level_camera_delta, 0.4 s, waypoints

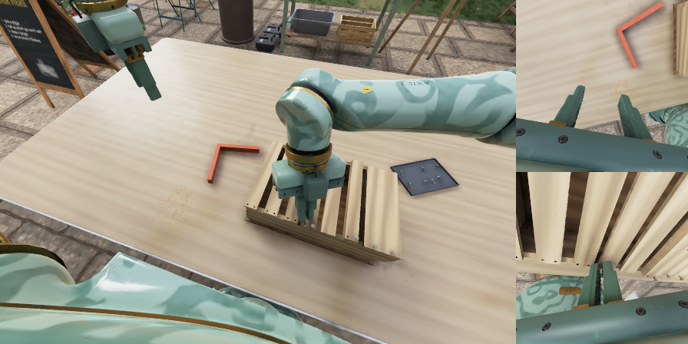R 94 357 133, 11 92 -38, 98 -4 20, 6. L -215 213 337, 0 100 -1, 67 -1 -74, 49. Base. Head 18 57. Camera 458, 0 84 55, 100 0 0

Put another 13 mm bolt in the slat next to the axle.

R500503499500500500497 L500500500 B500500500
